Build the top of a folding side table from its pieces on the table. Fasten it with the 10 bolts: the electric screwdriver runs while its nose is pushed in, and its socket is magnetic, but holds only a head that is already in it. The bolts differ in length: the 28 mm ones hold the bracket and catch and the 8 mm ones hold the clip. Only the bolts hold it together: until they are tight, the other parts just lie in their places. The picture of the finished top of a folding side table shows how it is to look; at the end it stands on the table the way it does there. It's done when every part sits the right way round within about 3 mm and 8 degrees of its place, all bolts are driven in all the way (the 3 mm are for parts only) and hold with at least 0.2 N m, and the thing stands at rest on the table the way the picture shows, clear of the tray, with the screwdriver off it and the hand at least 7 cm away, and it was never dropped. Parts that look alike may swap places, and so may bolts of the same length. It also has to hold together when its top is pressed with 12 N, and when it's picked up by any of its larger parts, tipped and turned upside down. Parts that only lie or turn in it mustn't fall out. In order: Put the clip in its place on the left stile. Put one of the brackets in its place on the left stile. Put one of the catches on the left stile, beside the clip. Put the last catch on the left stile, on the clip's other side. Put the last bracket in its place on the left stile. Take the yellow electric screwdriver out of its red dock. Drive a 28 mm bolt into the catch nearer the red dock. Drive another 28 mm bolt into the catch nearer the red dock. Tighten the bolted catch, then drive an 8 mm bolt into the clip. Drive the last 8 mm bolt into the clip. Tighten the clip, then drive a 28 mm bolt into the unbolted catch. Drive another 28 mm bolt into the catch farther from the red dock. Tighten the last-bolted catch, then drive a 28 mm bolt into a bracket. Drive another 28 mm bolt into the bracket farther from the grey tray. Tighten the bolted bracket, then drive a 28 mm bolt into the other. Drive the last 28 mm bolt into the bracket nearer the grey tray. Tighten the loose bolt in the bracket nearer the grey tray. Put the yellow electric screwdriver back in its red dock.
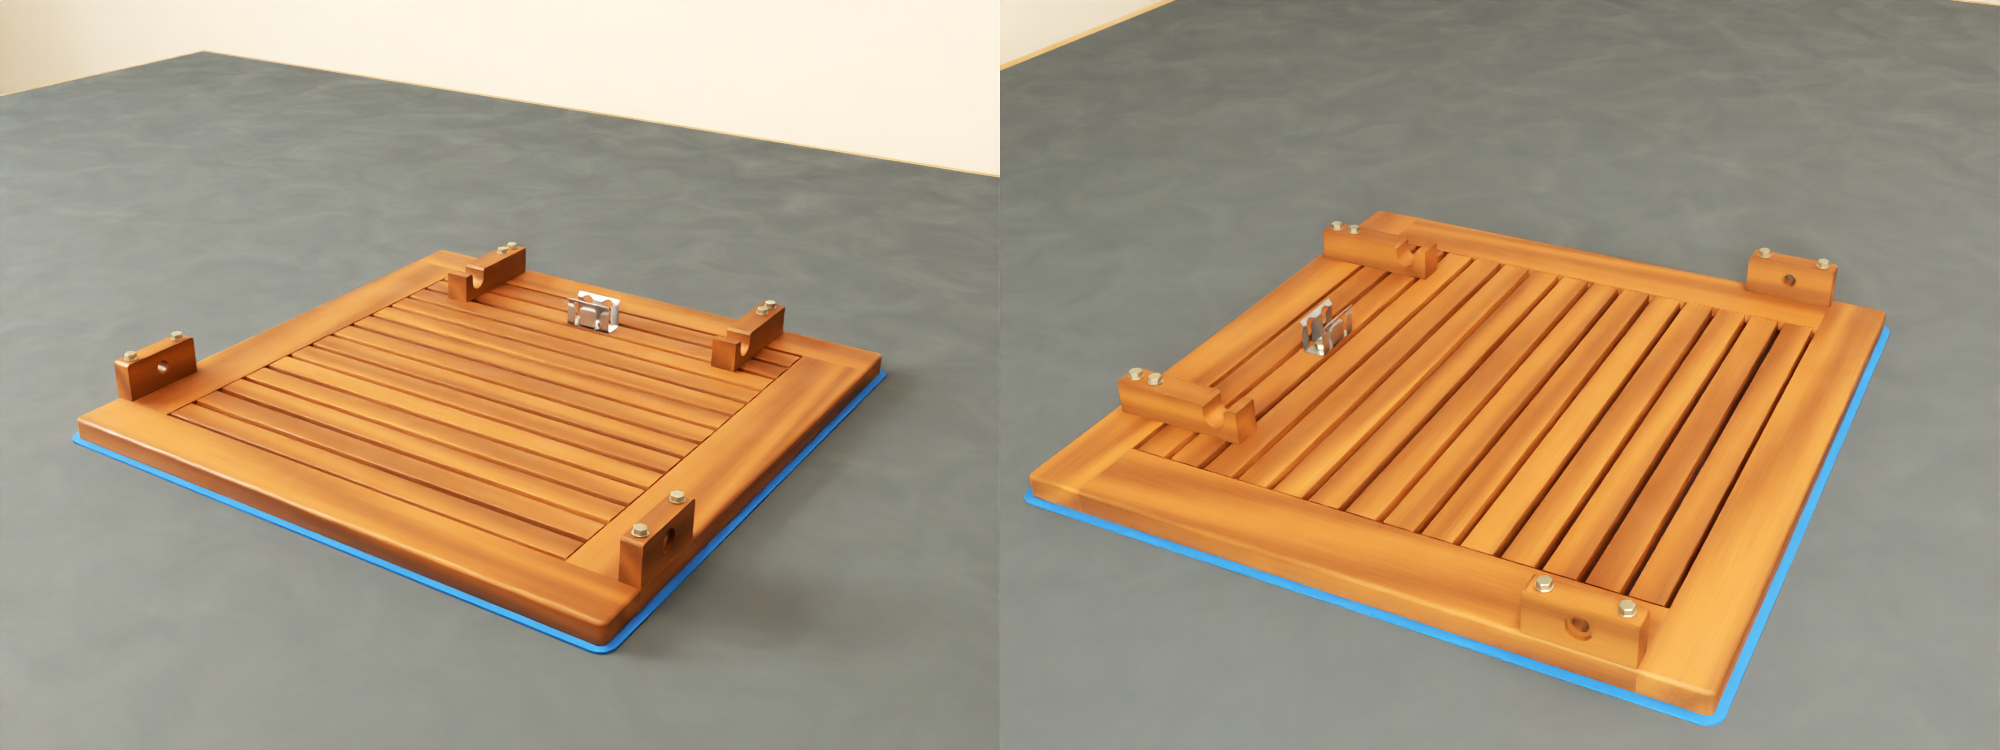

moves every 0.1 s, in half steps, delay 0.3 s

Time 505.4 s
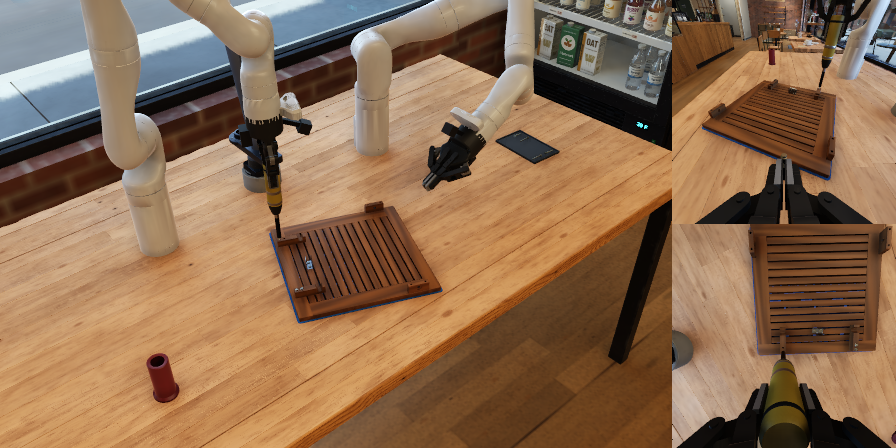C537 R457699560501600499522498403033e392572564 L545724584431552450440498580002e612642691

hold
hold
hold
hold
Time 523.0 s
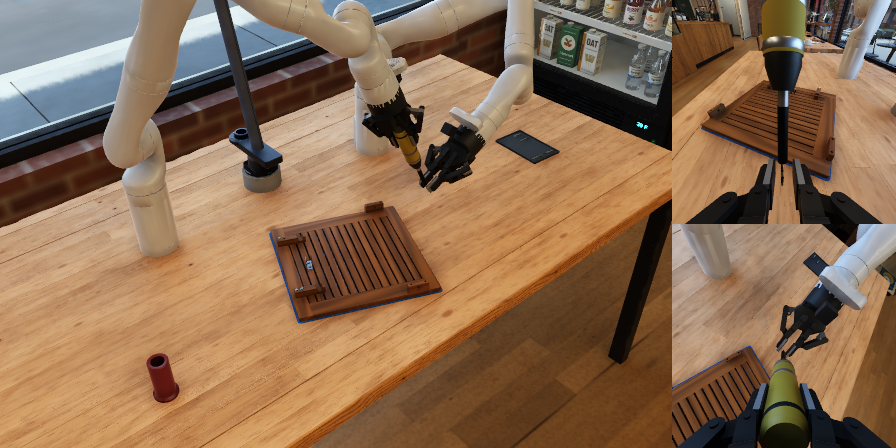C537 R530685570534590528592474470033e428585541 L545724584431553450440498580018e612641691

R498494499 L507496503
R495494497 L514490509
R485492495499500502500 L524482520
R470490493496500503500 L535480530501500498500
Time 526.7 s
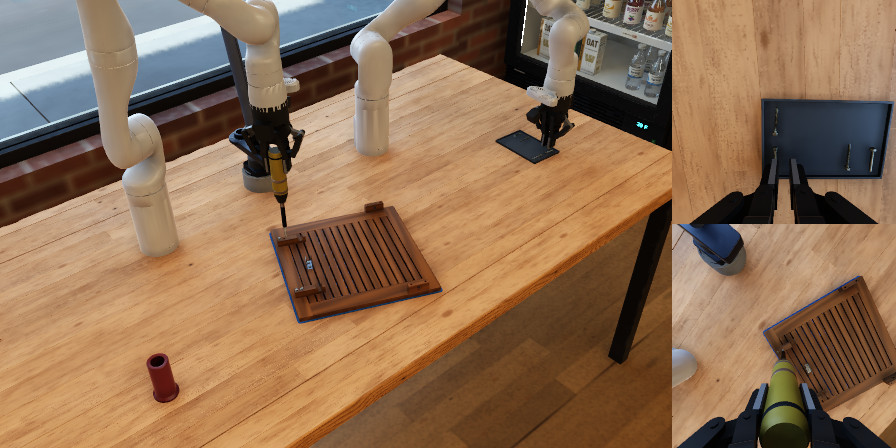C537 R461692560502600501597498474033e391572562 L635742656500600504444497583011e592609694

hold
hold
hold
hold
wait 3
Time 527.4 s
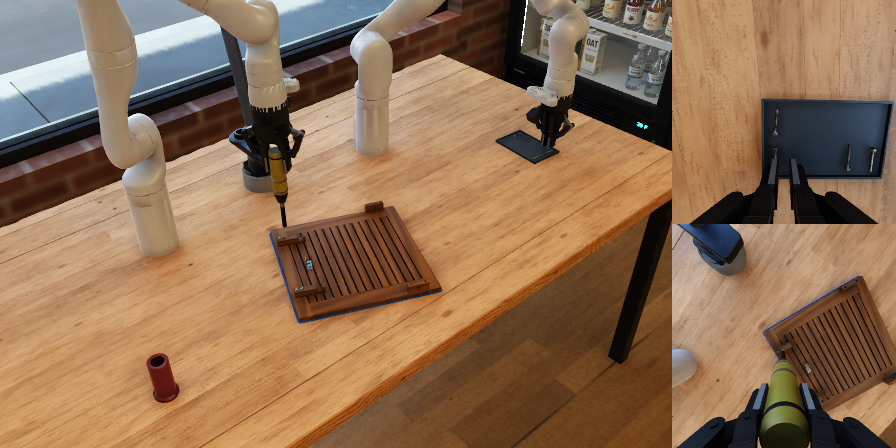C537 R461692560502600501597498474033e391572562 L635741656500600504444497583011e592609694

hold
hold
hold
hold
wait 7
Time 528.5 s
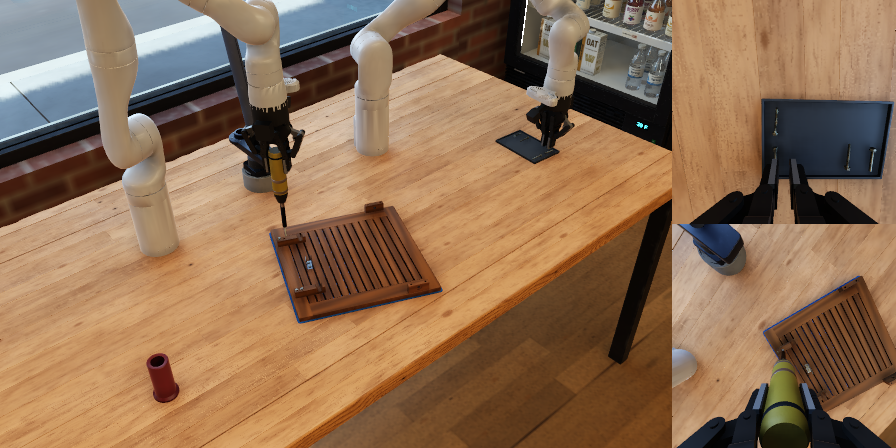C537 R461692560502600501597498474033e391572562 L635742656500600504444497583011e592609694

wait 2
R500500500 L500502500
R498500499 L501504498
R496502500 L501508498
R496502500 L501512498
R495504502 L501512503
R497504501 L499510502
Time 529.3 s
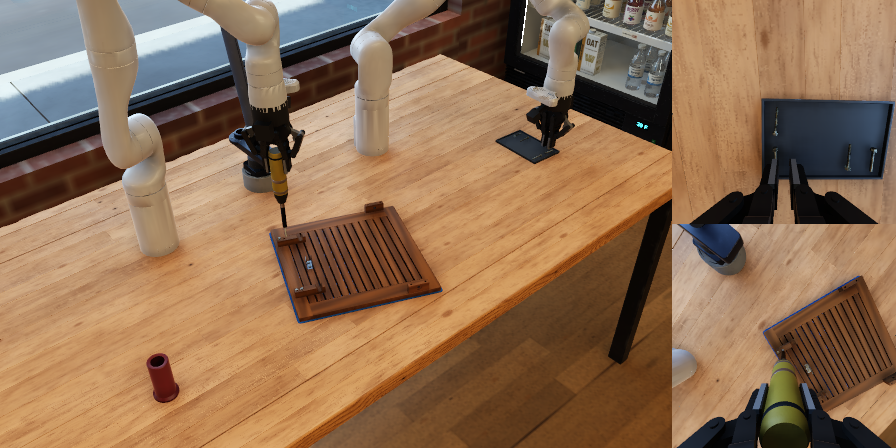C537 R461692560502600501597498474033e391572562 L635742656500600504444497583011e592609693

R499504502 L498506504
R500504500 L497506505
R498504499 L494506508
L493506510
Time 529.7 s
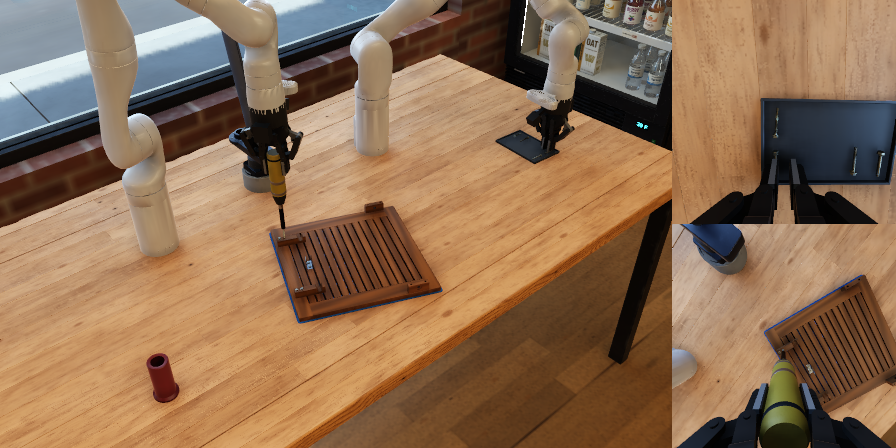C537 R460694560502600501597498474033e391572563 L635744656500600504444497583011e593610693

L490506513
L490506513
L491504514
L493498510
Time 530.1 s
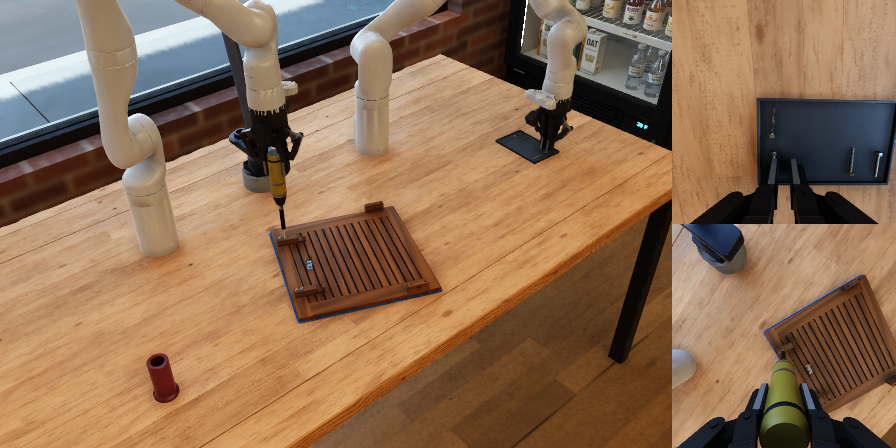C537 R460694560502600501597498474033e391572563 L634744657501600503444497583011e593610694

L494494508
L496490503
L499490502
L500494500
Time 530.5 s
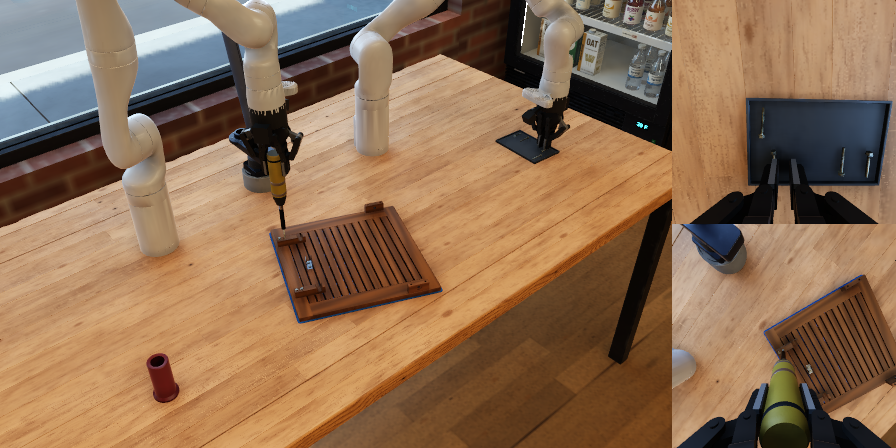C537 R460694560502600501597498474033e391572563 L633744659501600503444498583011e591609695

L500498500
hold
hold
hold
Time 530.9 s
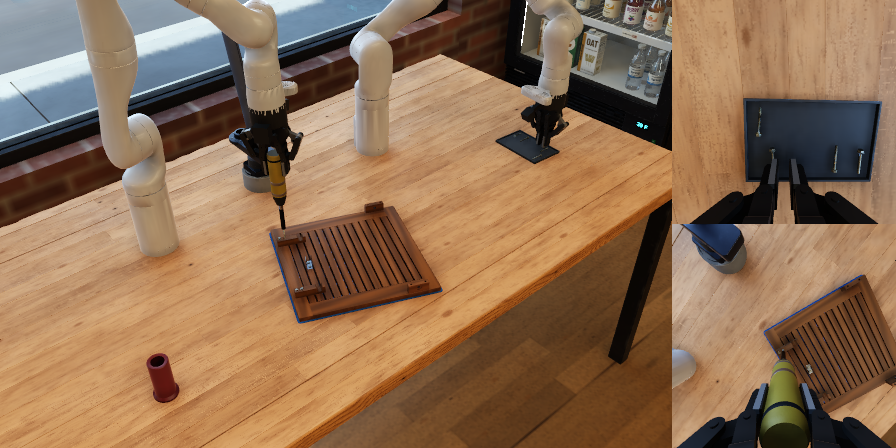C537 R460694560502600501597498474033e391572563 L632743659500600504444497583011e590608696

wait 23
R498502499 L501500498500496500500
R498498499 L505500494500492500500
R498496499 L508502488500490500500
R500494500 L507508490500492500500
R500494500 L503512493500494500500
L504510495
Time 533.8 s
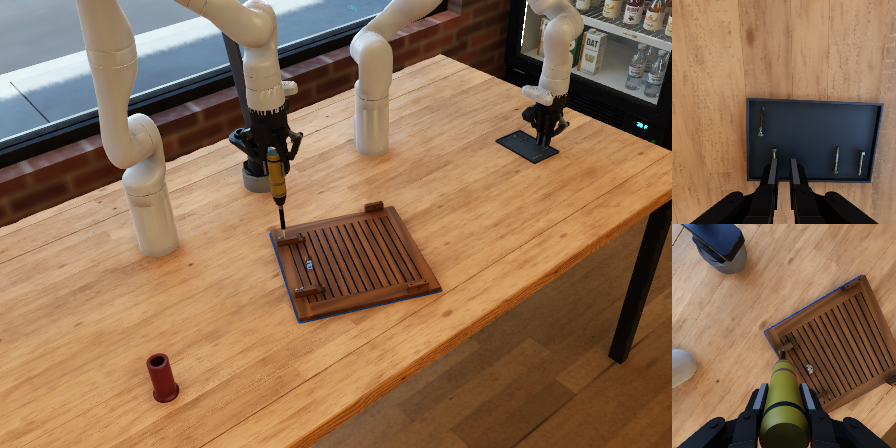C537 R460694560502600501597498474033e391572563 L633742659500600504442497581011e591608695

R499500497 L502508496
R499502497 L501508503
R498504499 L499506502
R499504502
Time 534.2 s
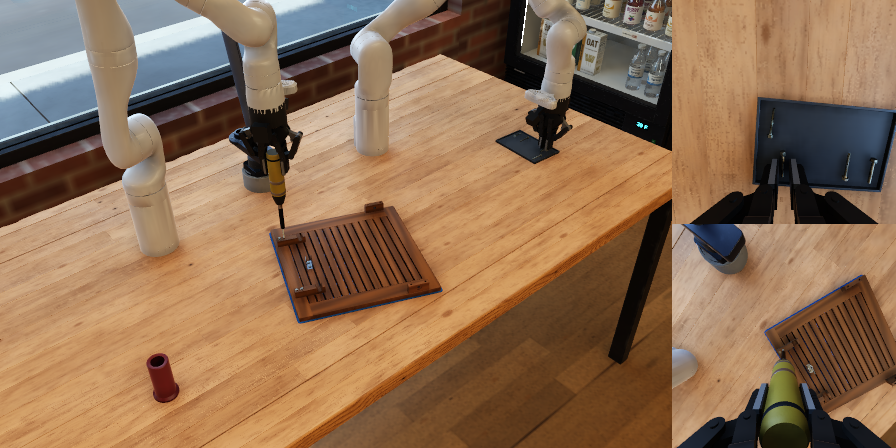C537 R460693560502600501597498474033e390572563 L634744657500600504438497579011e592609693

R501504503
hold
R500498500
hold
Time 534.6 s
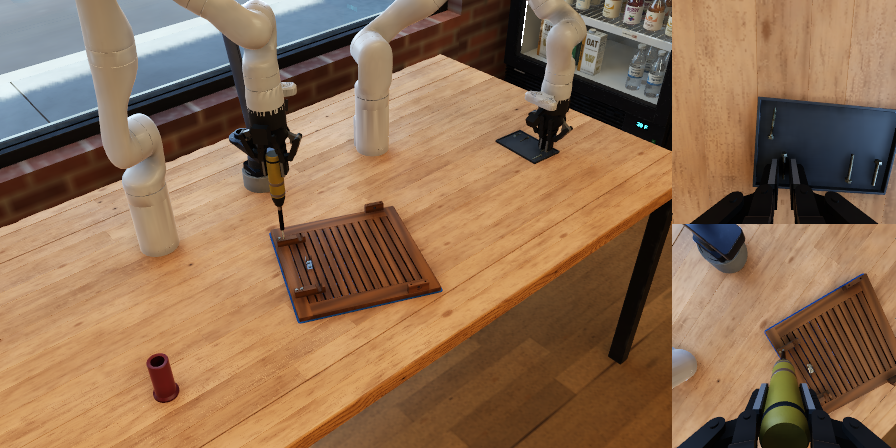C537 R460694560502600501597498474033e391572563 L634745657500600504438497579011e593610693

hold
hold
hold
hold
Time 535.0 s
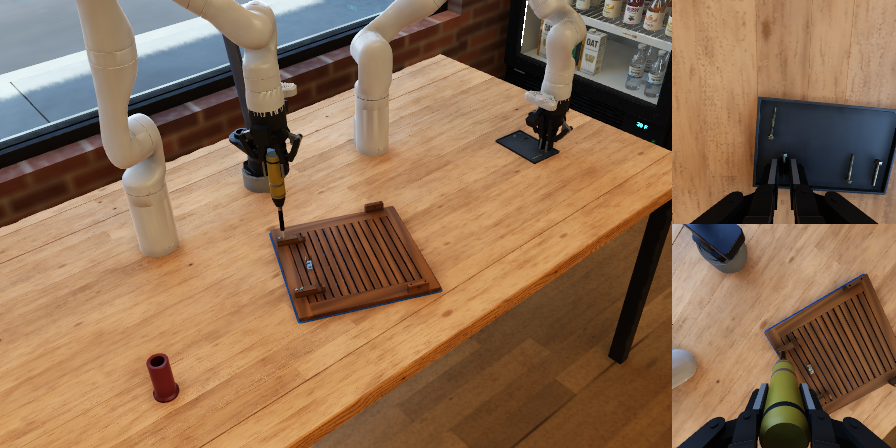C537 R460695560502600501597498474033e391572563 L634745657500600503438497579011e593610693

hold
hold
hold
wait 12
R500500500 L499504502500498500489
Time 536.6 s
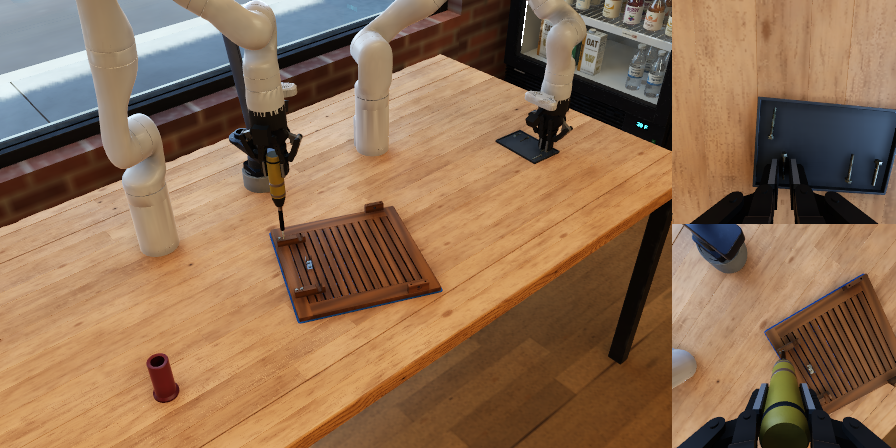C537 R460694560502600501597498474033e391572563 L634745657500600503438497579011e593610693

R500502500 L498504499
R498506499
R498510499
R498514499
R500514500 L496504503
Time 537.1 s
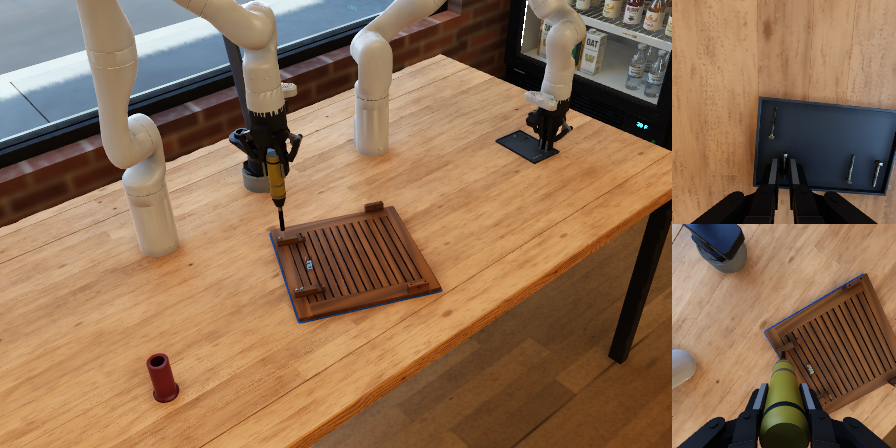C537 R460695560502600501597498474033e391572562 L634745657500600503438498578002e593610693

R500512500
R500508500
R500504500
L498498504
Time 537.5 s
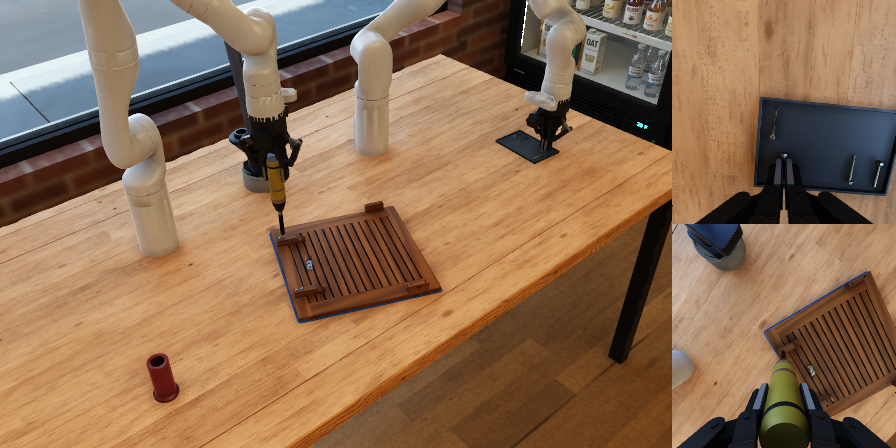C537 R460698560502600501597498474033e393573561 L634745657500600503438498578002e593610693

L498490504
L499474502
L503464499
L503462499
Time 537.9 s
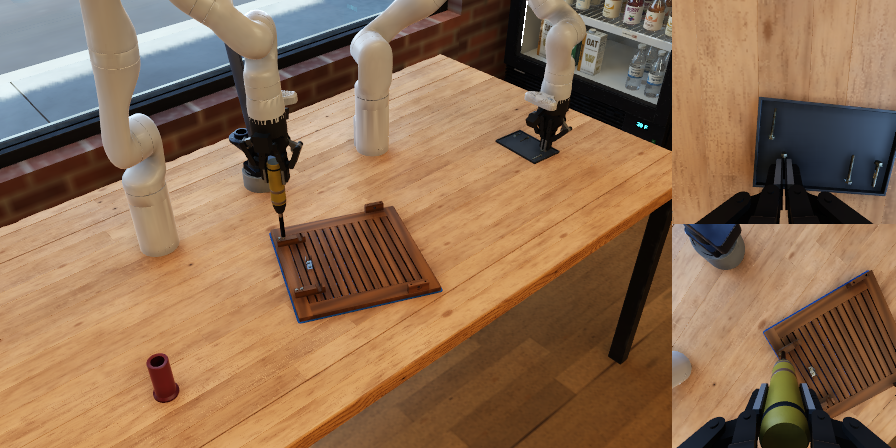C537 R460699560502600501597498474033e393573561 L634745657500600503438498578002e593610693

L501468498
L500474500
L498486499
hold
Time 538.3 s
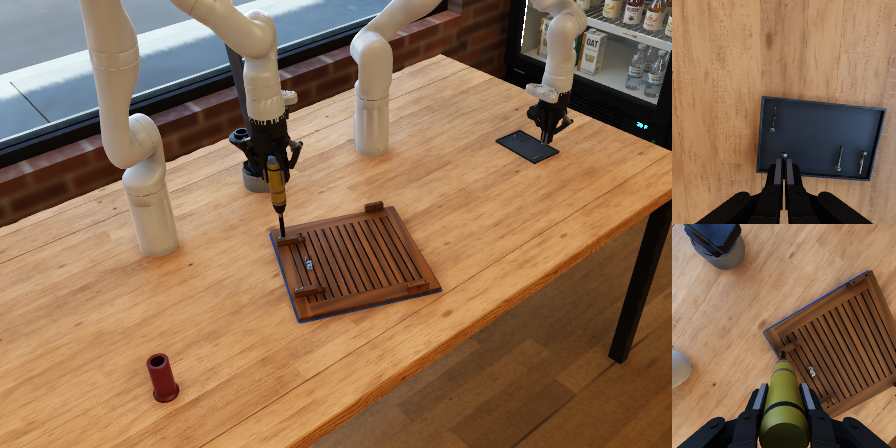C537 R460699560502600501597498474033e393573561 L634739657500600503438497578002e589606694

L500498500
hold
hold
hold
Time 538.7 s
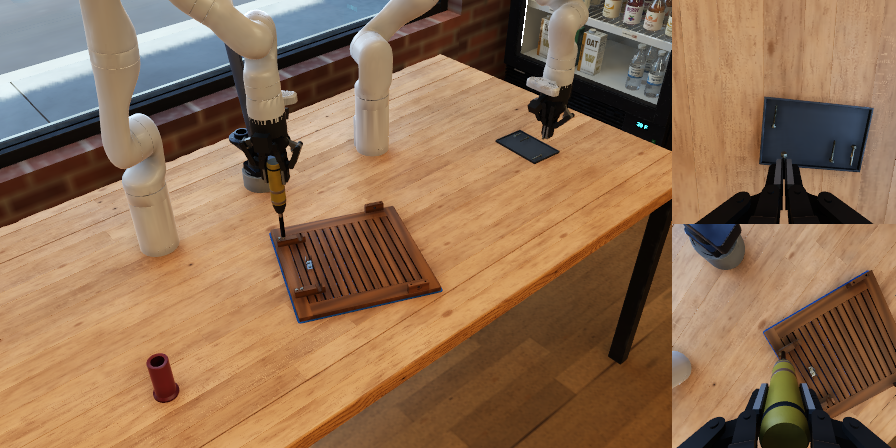C537 R460699560502600501597498474033e393573561 L634735657500600503438497578002e588605694

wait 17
R502500501 L499498497
R502498501 L499492497
R502496501 L489482490498500504500
R503494499 L475474482495500506500
R503494499 L460470468492500512500
R502496501 L445472452487500518500e494500517
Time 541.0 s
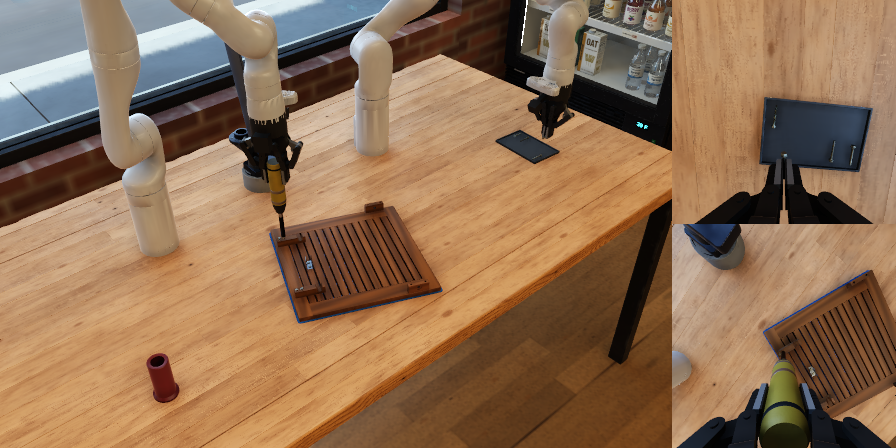C537 R460699560502600501597498474033e394573561 L634734657500600503438497578002e587604694

R501500503 L431478441483500521500
R501502503 L424488437483500523500
R500504500 L421496434482500525500
L423500434482500525500
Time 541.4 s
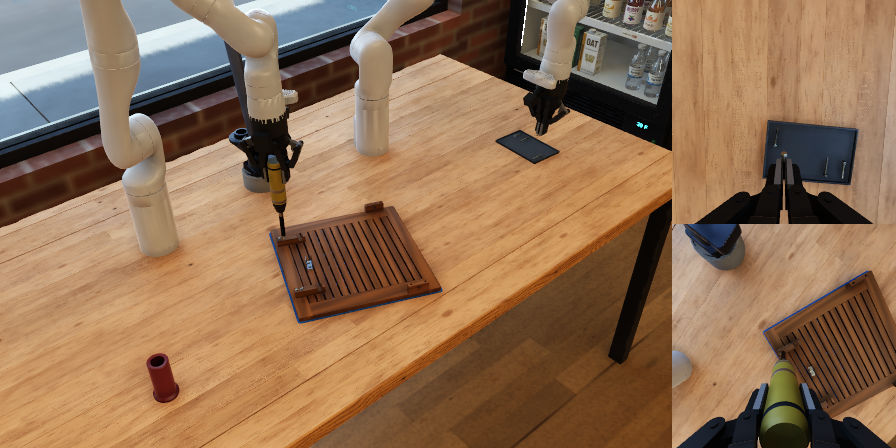C537 R460698560502600501597498474033e394573561 L626729650493600498438497578002e585602695

R501502498 L421502434482500525500
L421502434483500523500
L421500434483500523500
L418500435483500523500
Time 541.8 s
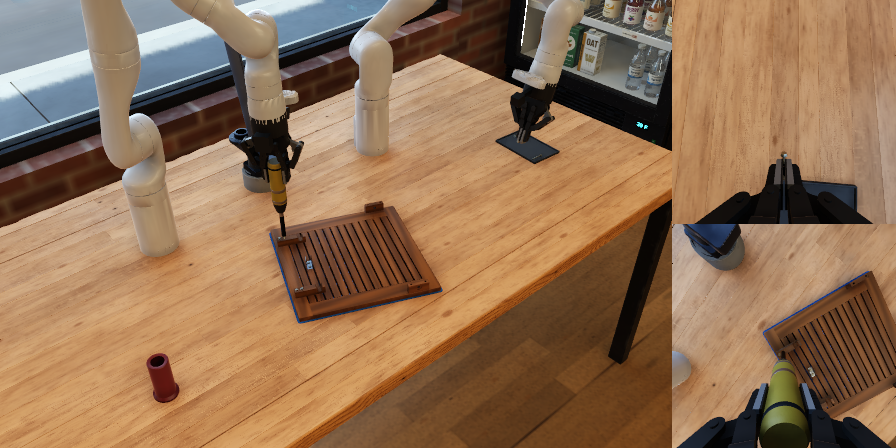C537 R460699560502600501597498474033e394573561 L610727637477596486438497579002e586605698

L417500432480500524500
L415504433480500524500
L417502436483498523500
L423500439483498523500
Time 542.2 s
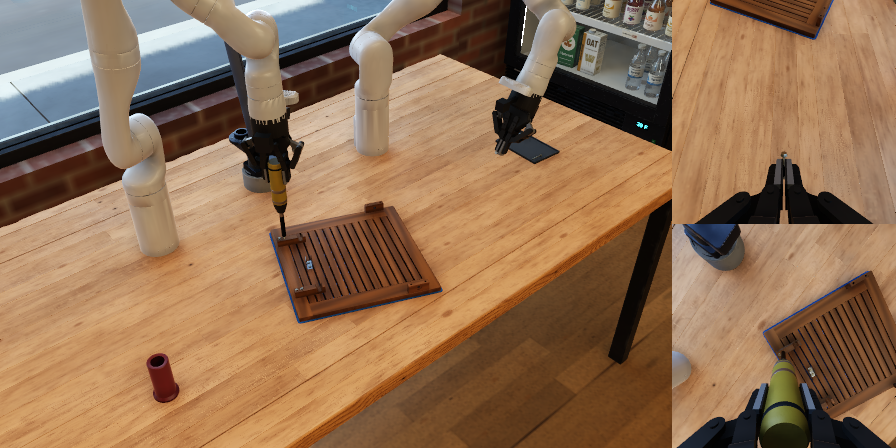C537 R460699560502600501597498474033e394573560 L596727625464590476439497579002e591610699

L425496438483500523500
L424494435483500523500
L422494432481500522500
L421500434481498522500
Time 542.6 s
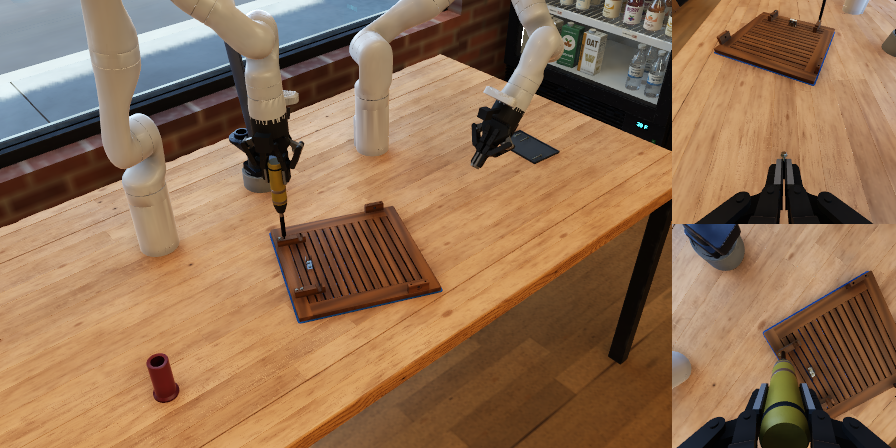C537 R460699560502600501597498474033e394573560 L576727609449578464439497579002e598618699

L424504437483498523500
L430504442484500519500
L443500453486500515500
L456494466490498511500
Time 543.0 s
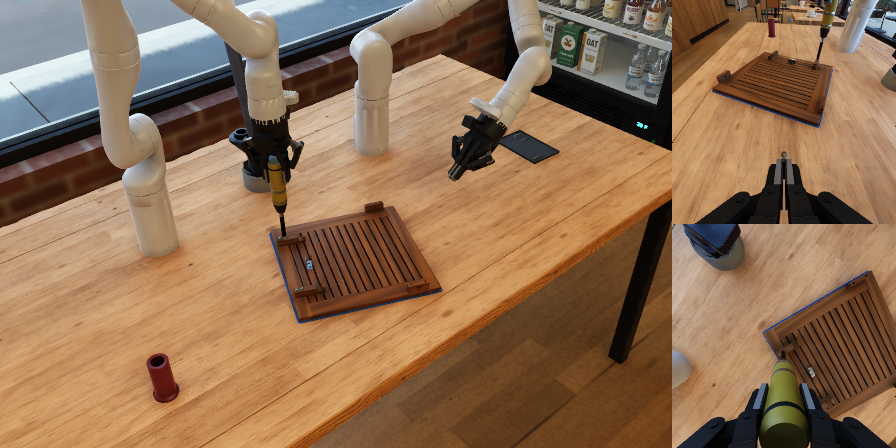C537 R460699560502600501597498474033e394573560 L562727597438565456440497580002e606632697

L475488479495498506500
L487488490
L499492497
hold
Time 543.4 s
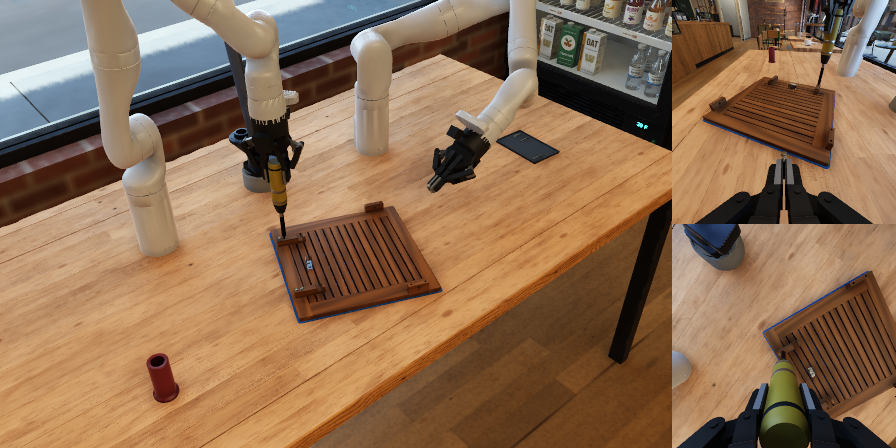C537 R460699560502600501597498474033e394573560 L548727586431552450440497580002e613645693

hold
L500500500
hold
hold
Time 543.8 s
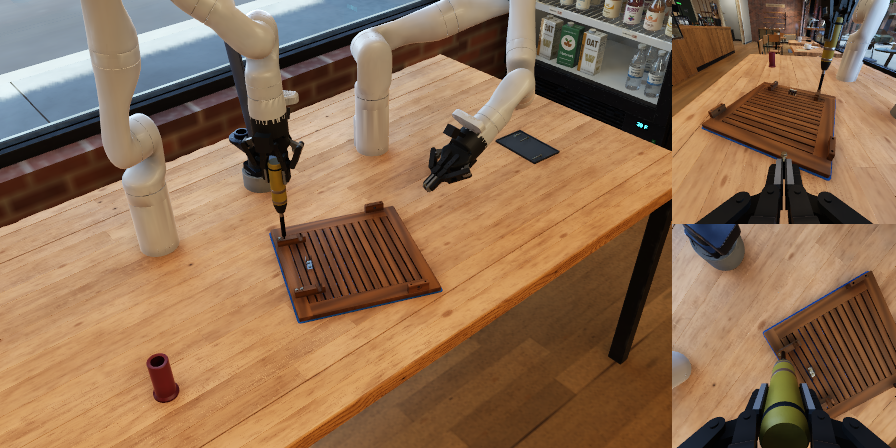C537 R460699560502600501597498474033e394573560 L545725584430550449440497580002e613645693

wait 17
R498500499
R498498499
R498496499
hold
R500494500
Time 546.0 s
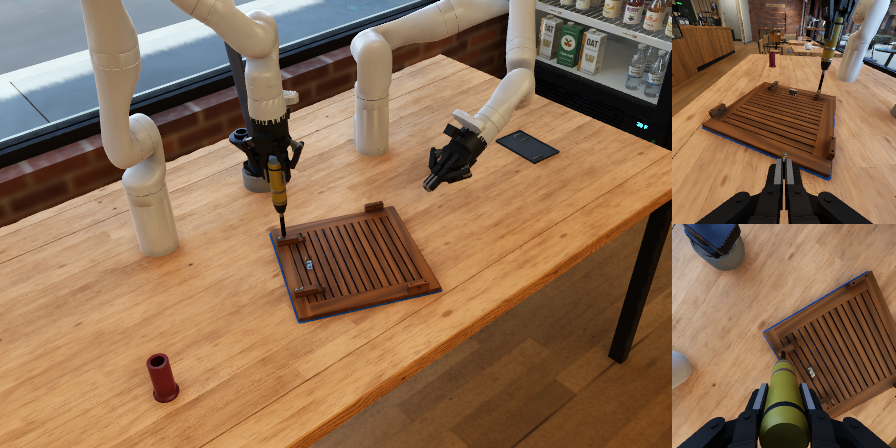C537 R460699560502600501597498474033e394573560 L545725584430550449440497580002e613645693

R500496500
R500500500
R500504500
R500504500
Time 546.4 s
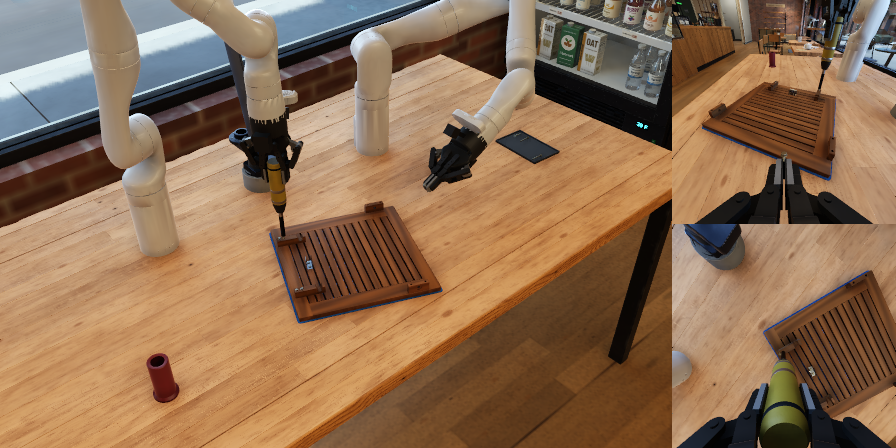C537 R460699560502600501597498474033e394573561 L545725584430550449440497580002e613645693

hold
hold
hold
R498500499
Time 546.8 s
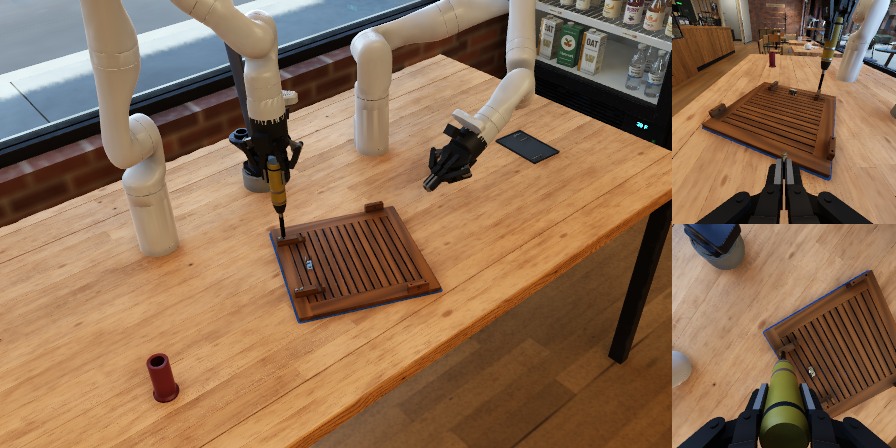C537 R460699560502600501597498474033e394573561 L545725584430550449440497580002e613645693

hold
hold
hold
R500500500499500502500
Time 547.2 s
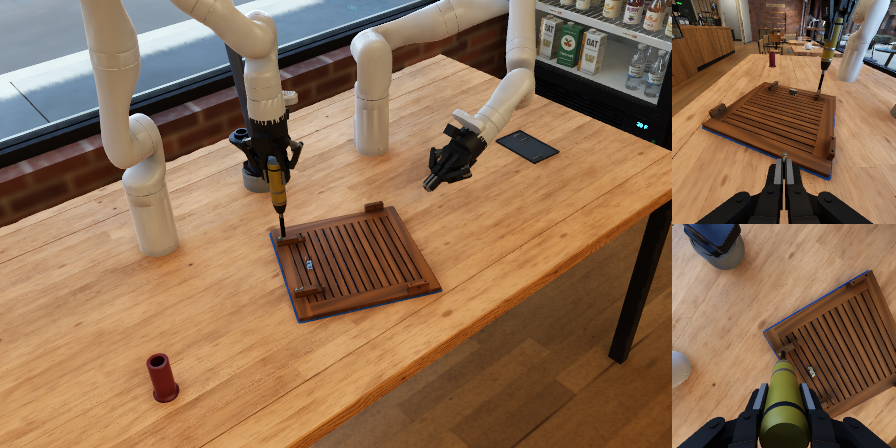C537 R460699560502600501597498474033e394573561 L545725584430550449440497580002e613645693

hold
hold
hold
hold
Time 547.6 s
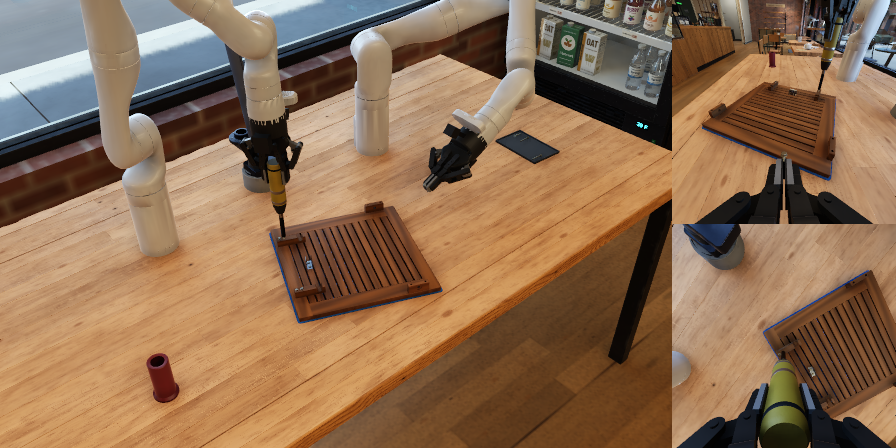C537 R460699560502600501597498474033e394573561 L545725584430550449440497580002e613645693

hold
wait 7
R500498500
R500496500
hold
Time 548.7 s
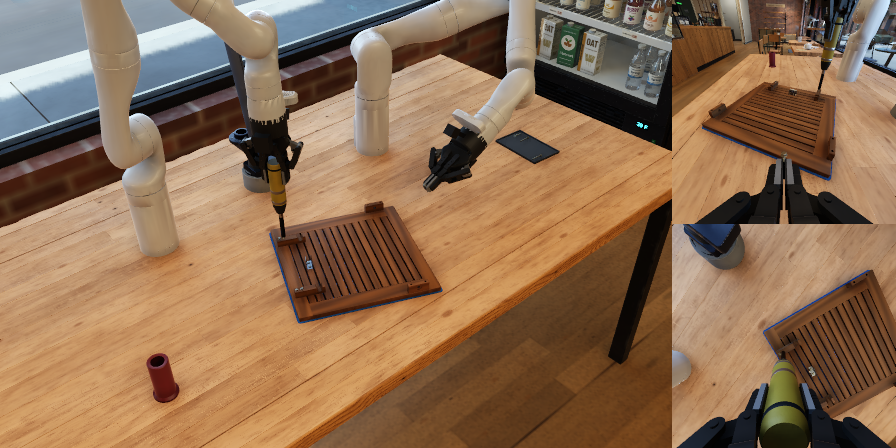C537 R460699560502600500597498474033e394573561 L545725584430550449440497580002e613645693

R500494500
hold
R502498501
hold
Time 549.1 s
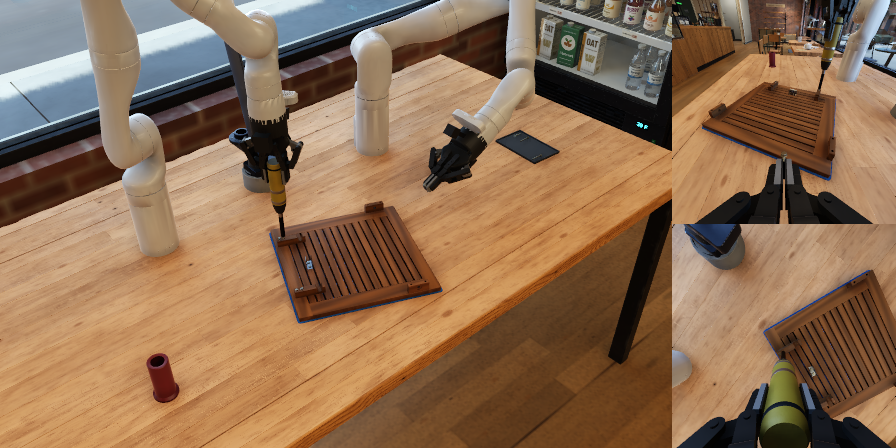C537 R460699560502600501597498474033e394573561 L545725584430550449440497580002e613645693

R502502501
R501502498
hold
R501502498
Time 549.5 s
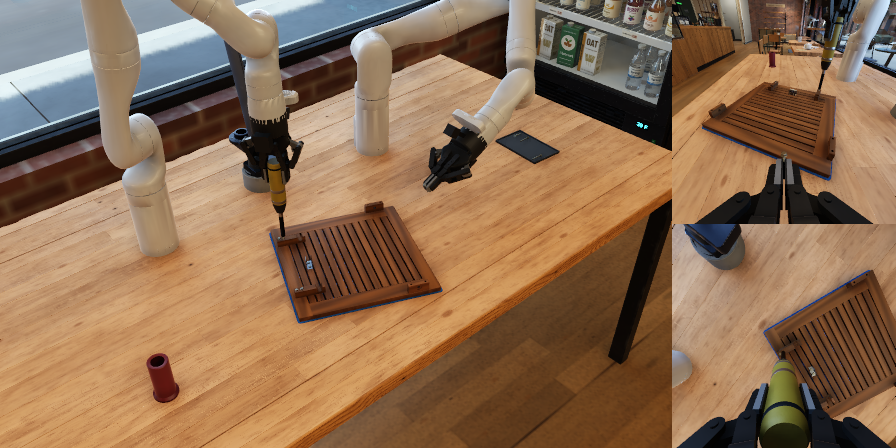C537 R460699560502600500597499474033e394573561 L545725584430550449440497580002e613645693

hold
hold
hold
hold
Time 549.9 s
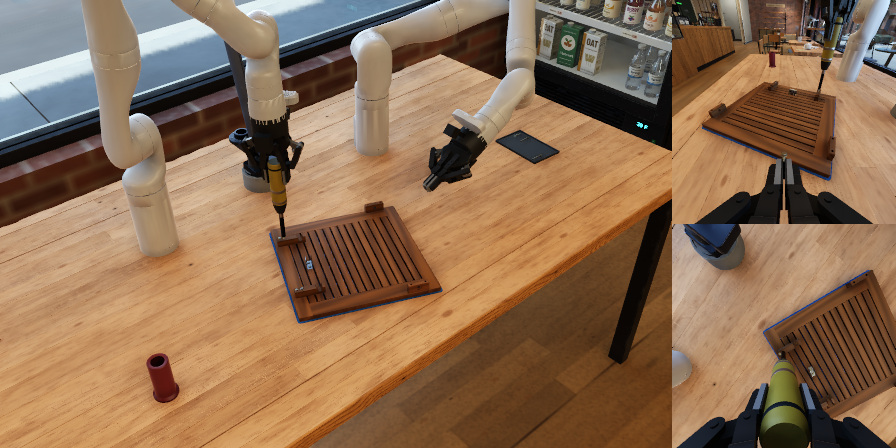C537 R460699560502600501597499474033e394573560 L545725584430550449440497580002e613645693

hold
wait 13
R500500500
R500498500
R499496502
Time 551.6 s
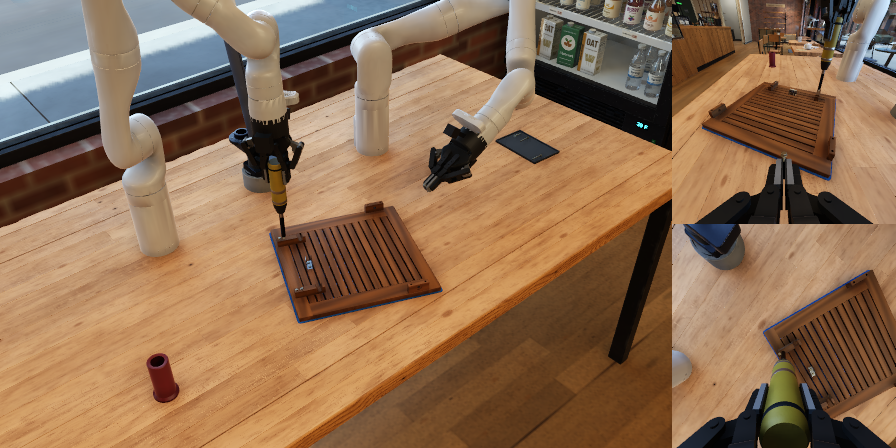C537 R460699560501600501597499474033e395573560 L545725584430550449440497580002e613645693

hold
hold
hold
R500500500
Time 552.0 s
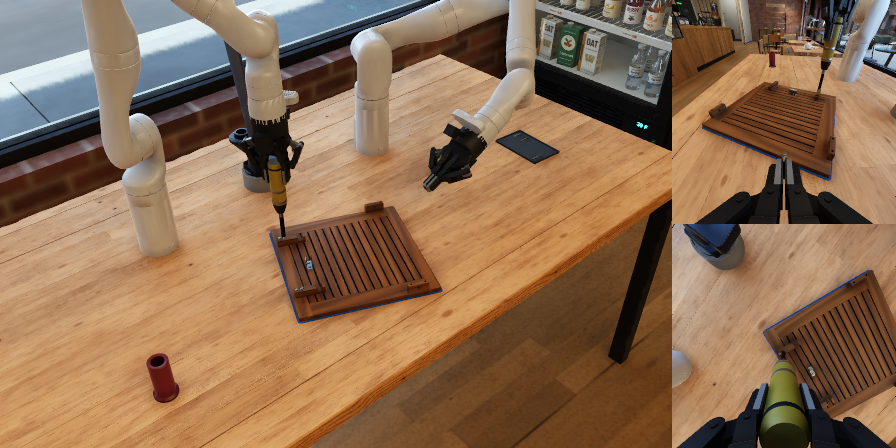C537 R460699560502600501597499474033e394573560 L545725584430550449440497580002e613645693

R501502498
R501504498
hold
R500502500
hold
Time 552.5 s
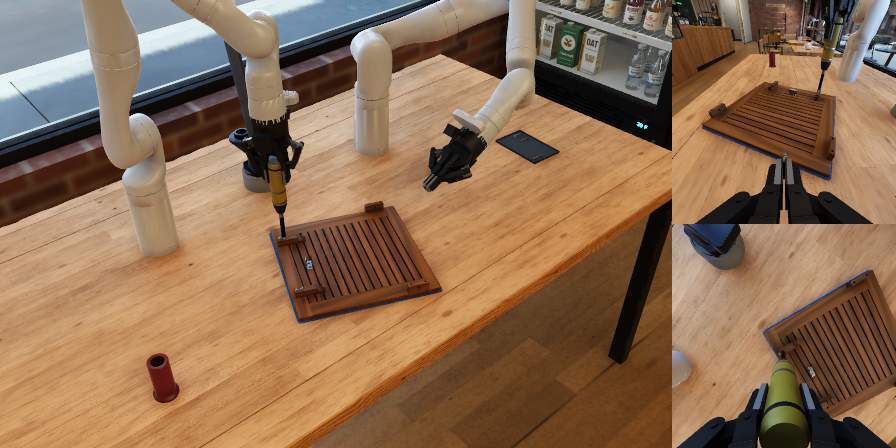C537 R460699560502600500597498474033e394573560 L545725584430550449440497580002e613645693

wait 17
R500504500
R500508500
R500512500
R500512500
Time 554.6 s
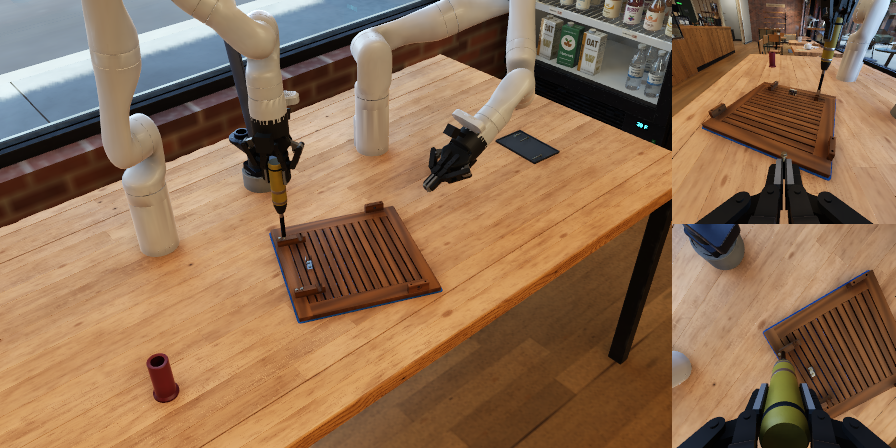C537 R460699560502600501597499474033e395573560 L545725584430550449440497580002e613645693

R497510501
hold
R496510500
hold
